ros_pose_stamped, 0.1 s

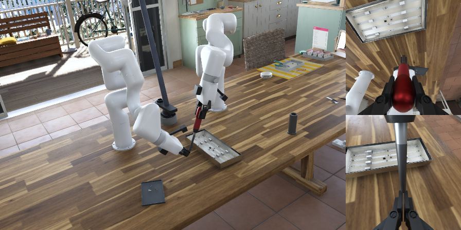R 433 -184 83, 18 69 -70, 97 -26 0, 2. L 453 -93 268, -8 -33 -94, 96 -27 1, 35. Camera 1476 -857 920, -76 46 -46, 55 83 -8
right_pose: {position: {x: 0.4330, y: -0.1837, z: 0.0834}, orientation: {x: -0.731, y: -0.561, z: -0.307, w: 0.237}}
right_gripper: {position: 0.0021}
left_pose: {position: {x: 0.4533, y: -0.0927, z: 0.2680}, orientation: {x: 0.786, y: 0.595, z: -0.131, w: 0.108}}
left_gripper: {position: 0.0346}

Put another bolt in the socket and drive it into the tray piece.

right_pose: {position: {x: 0.4331, y: -0.1837, z: 0.0839}, orientation: {x: -0.731, y: -0.561, z: -0.308, w: 0.237}}
right_gripper: {position: 0.0011}
left_pose: {position: {x: 0.4532, y: -0.0929, z: 0.2682}, orientation: {x: 0.786, y: 0.594, z: -0.133, w: 0.106}}
left_gripper: {position: 0.0000}
